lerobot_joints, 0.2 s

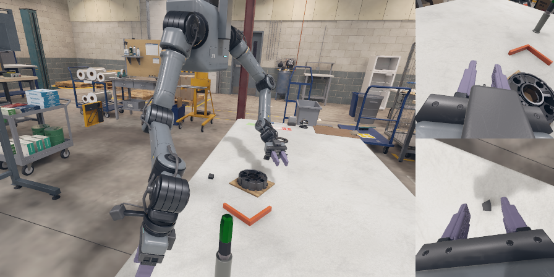R joints -4 23 44 72 5 -87 -89, 218 -715 84, -26 -21 -94, -62 78 0, 56. L joints 40 33 -110 83 31 7 51, 425 -8 107, 48 -83 -27, -87 -50 -1, 31. Torso joints 557. Base. Camera 508 -1004 549, -39 85 -34, 90 43 4
{"right_j1.pos": -4.3, "right_j2.pos": 23.1, "right_j3.pos": 43.7, "right_j4.pos": 72.0, "right_j5.pos": 4.8, "right_j6.pos": -87.3, "right_j7.pos": -88.9, "right_grip.pos": 60, "left_j1.pos": 40.2, "left_j2.pos": 33.0, "left_j3.pos": -110.1, "left_j4.pos": 82.6, "left_j5.pos": 31.4, "left_j6.pos": 7.3, "left_j7.pos": 51.0, "left_grip.pos": 33, "t1.pos": 557.1, "forward.pos": 0.0, "left.pos": 0.0, "turn_left.pos": 0.0}

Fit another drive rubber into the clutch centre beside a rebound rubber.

{"right_j1.pos": -4.3, "right_j2.pos": 23.0, "right_j3.pos": 43.6, "right_j4.pos": 71.8, "right_j5.pos": 4.7, "right_j6.pos": -87.0, "right_j7.pos": -88.9, "right_grip.pos": 60, "left_j1.pos": 40.2, "left_j2.pos": 33.0, "left_j3.pos": -110.1, "left_j4.pos": 82.6, "left_j5.pos": 31.4, "left_j6.pos": 7.3, "left_j7.pos": 51.0, "left_grip.pos": 33, "t1.pos": 557.1, "forward.pos": 0.0, "left.pos": 0.0, "turn_left.pos": 0.0}
